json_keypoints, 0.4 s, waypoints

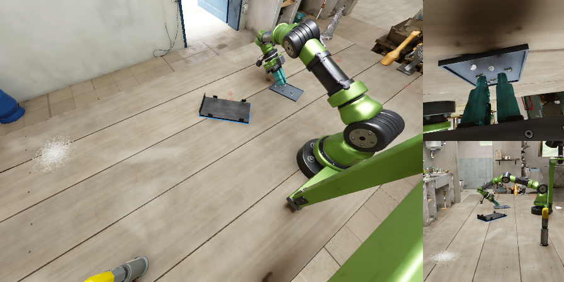R 390 -194 33, -71 -19 -67, 26 -97 0, 14. Camera 37 463 531, 43 -28 -85, -55 -84 0
{"arm": {"points": [475.9, -171.2, 114.2, 385.8, -177.7, 33.4, 394.7, -210.4, 33.3]}}

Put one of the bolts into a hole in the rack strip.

{"arm": {"points": [486.8, -168.1, 90.7, 386.9, -177.5, 22.9, 395.7, -210.2, 22.8]}}
